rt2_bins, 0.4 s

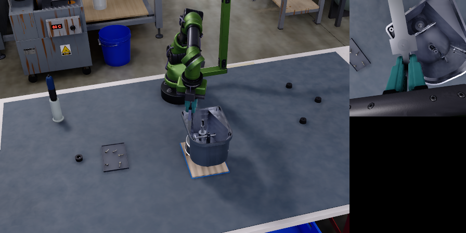R 450 -75 265, -18 3 -98, 41 91 -5, 10. Camera 1641 -423 1209, -76 19 -62, 25 97 -2

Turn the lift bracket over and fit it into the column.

0 171 160 114 138 139 183 255
